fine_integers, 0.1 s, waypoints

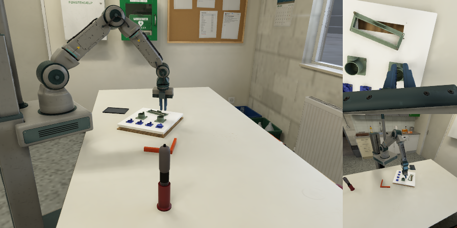R 598 -97 99, 10 9 -99, 68 -74 0, 12. Base. Camera -253 -1186 569, 60 72 -34, 77 -64 2
59810,-9727,9882,-28787,-11192,-1883,1200,0,0,0

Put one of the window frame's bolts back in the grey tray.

61409,-7514,7476,-28567,-11703,-2013,1200,-23,0,8
